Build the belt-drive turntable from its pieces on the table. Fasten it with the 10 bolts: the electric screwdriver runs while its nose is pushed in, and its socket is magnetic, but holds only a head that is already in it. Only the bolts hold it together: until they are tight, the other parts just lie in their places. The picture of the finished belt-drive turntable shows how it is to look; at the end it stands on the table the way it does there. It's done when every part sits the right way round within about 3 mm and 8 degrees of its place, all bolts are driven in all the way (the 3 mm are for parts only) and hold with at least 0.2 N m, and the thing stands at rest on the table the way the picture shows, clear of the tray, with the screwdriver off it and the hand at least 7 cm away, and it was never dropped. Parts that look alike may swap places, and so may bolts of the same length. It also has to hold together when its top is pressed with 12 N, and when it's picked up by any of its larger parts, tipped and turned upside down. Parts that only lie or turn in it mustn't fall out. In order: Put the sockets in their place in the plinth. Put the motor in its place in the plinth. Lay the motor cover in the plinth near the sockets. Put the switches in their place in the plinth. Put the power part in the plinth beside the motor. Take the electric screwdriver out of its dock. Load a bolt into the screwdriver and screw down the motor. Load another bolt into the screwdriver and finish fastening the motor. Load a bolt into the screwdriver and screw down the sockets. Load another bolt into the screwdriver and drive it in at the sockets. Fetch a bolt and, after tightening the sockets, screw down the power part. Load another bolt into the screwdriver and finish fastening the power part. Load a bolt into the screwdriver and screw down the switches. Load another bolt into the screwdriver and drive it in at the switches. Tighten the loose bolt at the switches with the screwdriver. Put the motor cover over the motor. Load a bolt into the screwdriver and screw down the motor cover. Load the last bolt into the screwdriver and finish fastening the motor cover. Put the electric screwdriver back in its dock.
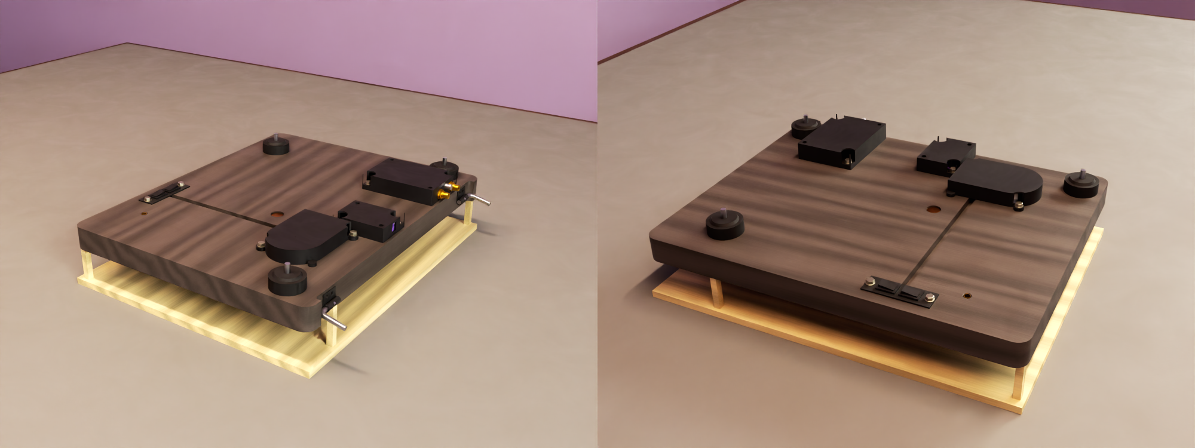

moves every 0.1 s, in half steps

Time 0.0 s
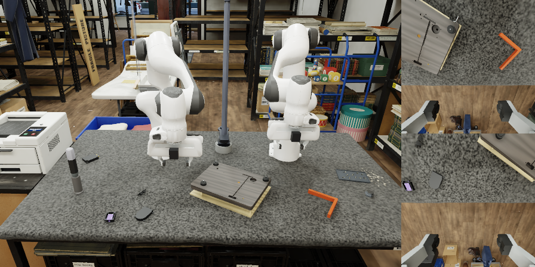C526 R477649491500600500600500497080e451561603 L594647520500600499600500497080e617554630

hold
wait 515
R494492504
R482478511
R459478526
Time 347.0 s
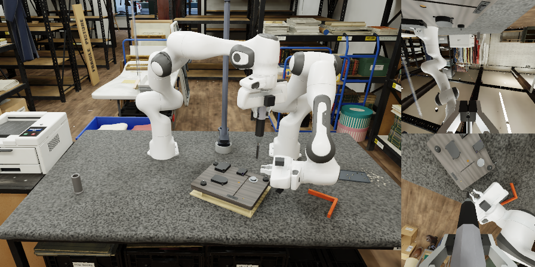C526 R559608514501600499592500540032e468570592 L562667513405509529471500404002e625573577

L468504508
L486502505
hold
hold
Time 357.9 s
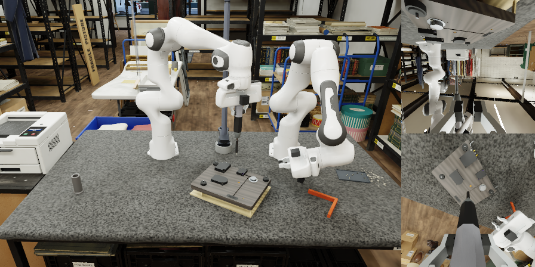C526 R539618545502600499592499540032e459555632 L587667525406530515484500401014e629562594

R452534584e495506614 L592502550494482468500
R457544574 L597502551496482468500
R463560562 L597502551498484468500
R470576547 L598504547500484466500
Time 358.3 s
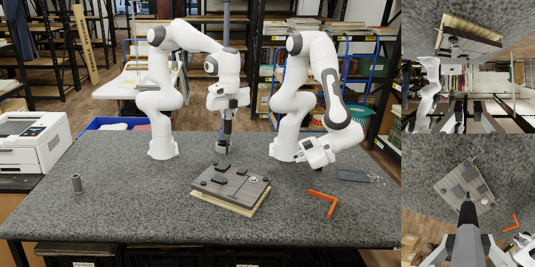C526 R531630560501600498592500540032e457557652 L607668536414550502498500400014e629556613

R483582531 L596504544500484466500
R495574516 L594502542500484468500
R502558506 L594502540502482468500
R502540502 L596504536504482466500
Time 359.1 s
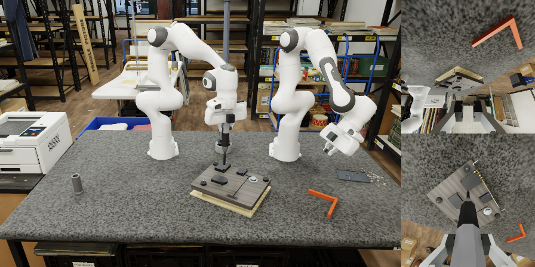C526 R530646563501600499592500540032e457557651 L648669550446583487524500403014e624554637

L605502527508482468500
L604502533508482468500
L598502541510482467500
L594504550513482469500
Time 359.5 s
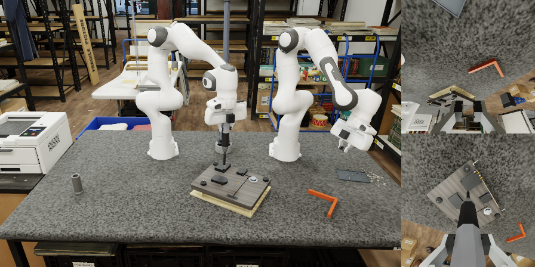C526 R530646563501600499592500540032e457557651 L669669558466593487536500407014e622554639

L589506560513482469500e476502505
L581514566513482469500
L569536561515484469500
L558560551517484471500
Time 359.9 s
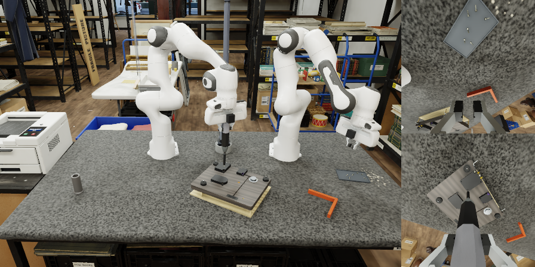C526 R530646563501600498592500540032e457557651 L685674570487599493548500412014e619555639

L538584536515486475500
L521598521511488479500
L506606510507492488500
L500606504504496494500
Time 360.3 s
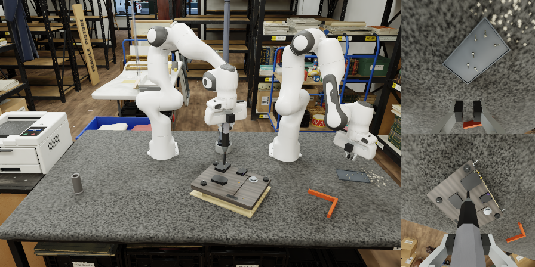C526 R530646563501600498592500540032e457557652 L689694575498600500555501417014e632554624

L498596502
R500498500 L498584502
L500564500
L500544500
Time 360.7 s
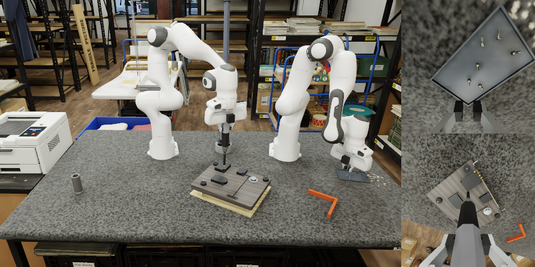C526 R530646563501600498592500540032e457557651 L689710575499600500555501417014e649560609

L502522498
hold
hold
hold
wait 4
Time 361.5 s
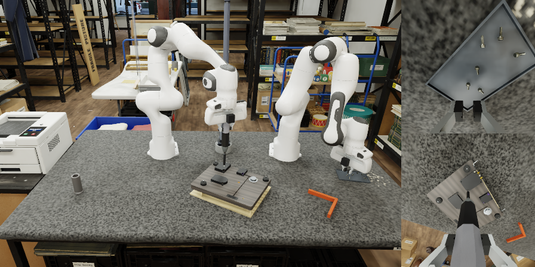C526 R530646563501600499592500540032e457557651 L689711575499600500555500416014e651562606

hold
hold
hold
hold
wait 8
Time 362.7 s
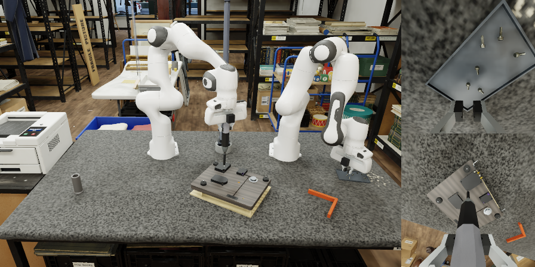C526 R530646563501600499592500540032e457557651 L689711575499600500555500416014e651562606

hold
hold
hold
hold
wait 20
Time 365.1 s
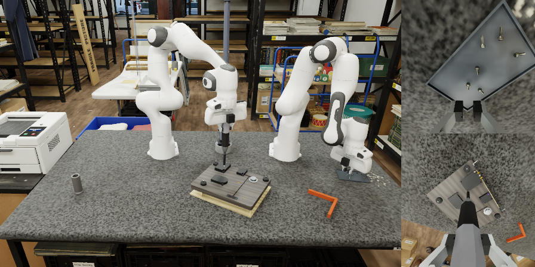C526 R530646563501600499592500540032e457557651 L689711575499600500555500416014e651562606

hold
hold
hold
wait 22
R500498500 L500502500500500500495
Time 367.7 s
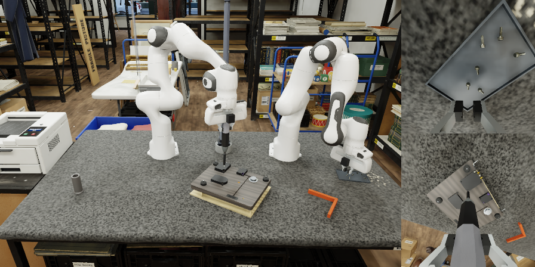C526 R530646563501600499592500540032e457557651 L689711575499600500555500416014e651562606

R500506500 L500510500500502500500
R500516498 L500520500
R500520498 L500522500
R500516498 L500518500
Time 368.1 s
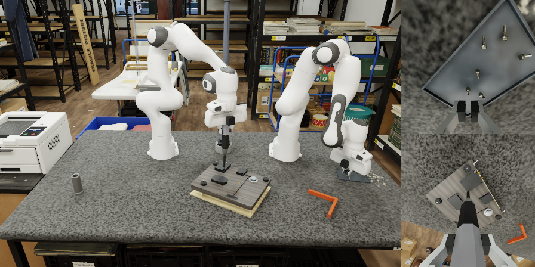C526 R530649563501600499592500540032e458556650 L689715575499600500554500416007e655564604

R500512500 L500516500500502498500
R500512500 L500514500
R500508500 L500510500500500500500
R498506500 L502506500
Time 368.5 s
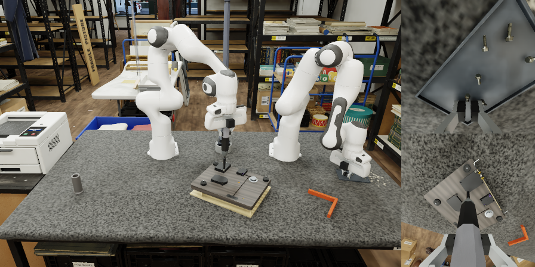C526 R530652563501600499592500540032e458556648 L690717575500600500554500416007e657566601

R498504500
R500504502 L500502500
R500502500
hold
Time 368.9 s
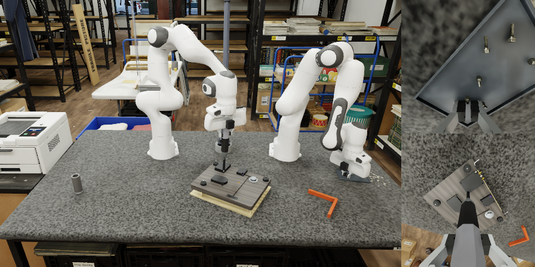C526 R530653563501600499592500540032e458556648 L690718575500600500554500416007e658567601

L500500500
R500498500 L500500500500500500497
hold
R502500500
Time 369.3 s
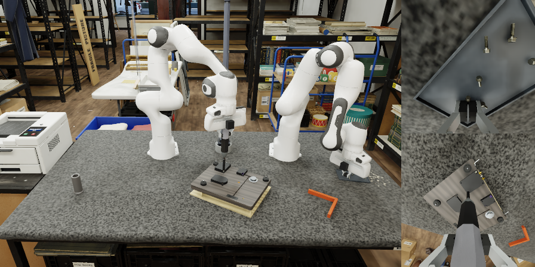C526 R529654563501600499592500540032e458556648 L690718575500600500554500416002e658567601

hold
hold
R500498500 L500500500500500500497
hold
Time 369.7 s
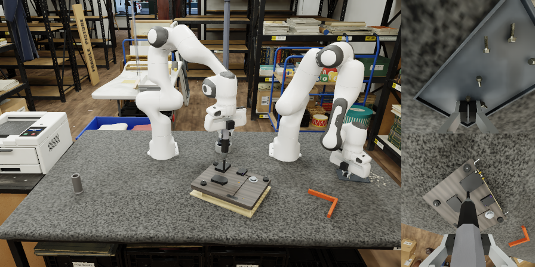C526 R530654563501600499592500540032e458556647 L690718575500600500554500416002e658567601

R500500500
R500500498 L500500500500500500504
hold
R500498500
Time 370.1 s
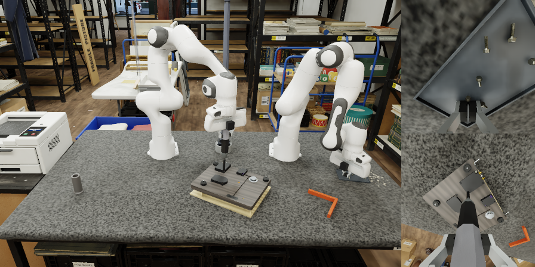C526 R530654562501600499592500540032e458556647 L690718575500600500554500416002e658567601

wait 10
R500498500
R500500500
hold
R500500500
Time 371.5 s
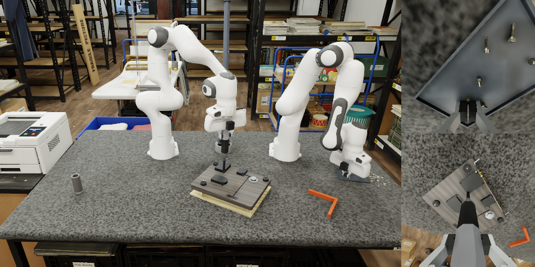C526 R530655562501600499592500540032e458556647 L690718575500600500554500416002e658567601

R500500500
R500504500
hold
hold
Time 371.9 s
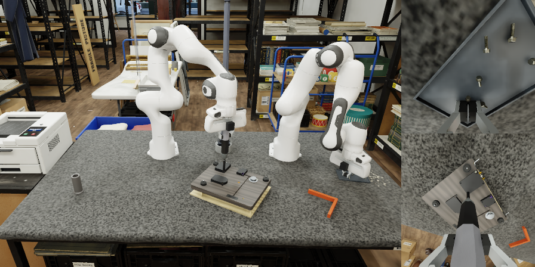C526 R530655562501600499592500540032e458556646 L690718575500600500554500416002e658567601

hold
hold
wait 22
L500494500
R500502498 L498480502
